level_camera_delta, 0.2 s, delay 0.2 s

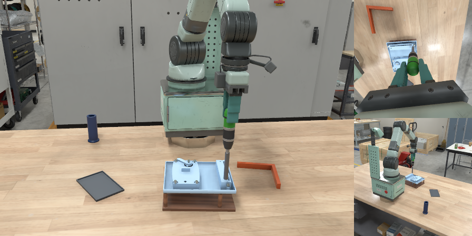R 143 288 792, -1 100 1, 12 1 -99, 31. Camera 573, 0 35 94, 100 -1 0

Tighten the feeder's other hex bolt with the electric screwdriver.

R499501489500500501469
